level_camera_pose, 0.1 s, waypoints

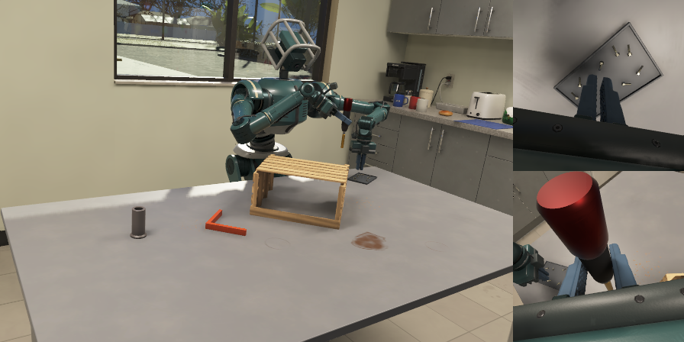R 394 289 1833, 87 49 -8, -9 0 -100, 29. L 528 536 2057, 0 100 1, 100 0 8, 7. Base. Camera 589, 2 28 96, 100 -8 0
R599572708587549492491500400029 L632634764500600501600500508007 B500500500

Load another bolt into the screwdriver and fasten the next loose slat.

R598572708587549492491500400000 L632634764500600502600500509008
